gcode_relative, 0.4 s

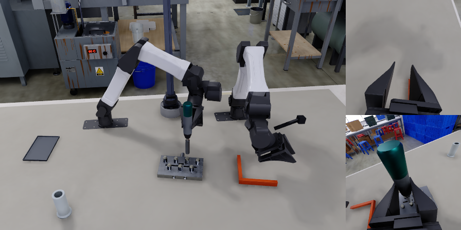R 370 31 201, 88 -28 -37, -31 -95 -1, 30. L 457 384 107, 19 58 -79, 95 -31 0, 40. Camera 1211 -80 847, -81 6 -58, 8 100 -1

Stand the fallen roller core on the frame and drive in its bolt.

T1 G91 G1 X-0.1 Y-0.5 Z-4.2 A-0.3 B0.1 C0.0 S20.4
T2 G91 G1 X0.0 Y0.0 Z0.0 A0.0 B0.0 C0.0 S40.1
